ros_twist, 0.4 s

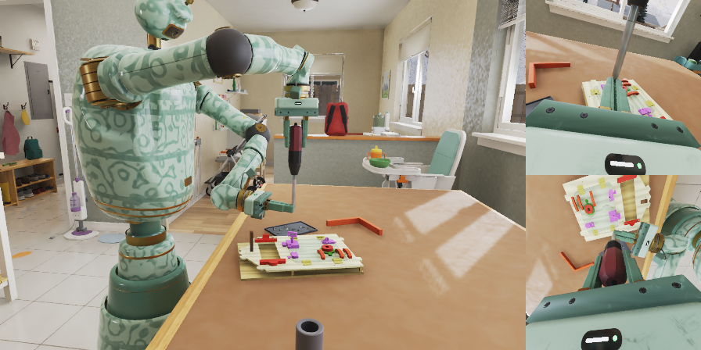R 483 -50 305, 0 0 -100, -97 -26 0, 34. L 471 -45 117, 98 -17 -7, -17 -98 0, 2. Base. Camera 536 -992 410, -15 97 -20, 99 15 0

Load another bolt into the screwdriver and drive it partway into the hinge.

right_twist: {linear: {x: 0.000, y: 0.000, z: 0.000}, angular: {x: 0.00, y: 0.00, z: 0.00}}
right_gripper: {position: 0.024}
left_twist: {linear: {x: -0.021, y: 0.003, z: -0.017}, angular: {x: -0.01, y: -0.01, z: -0.02}}
left_gripper: {position: 0.000}
cmd_vel: {linear: {x: 0.000, y: 0.000}, angular: {z: 0.000}}
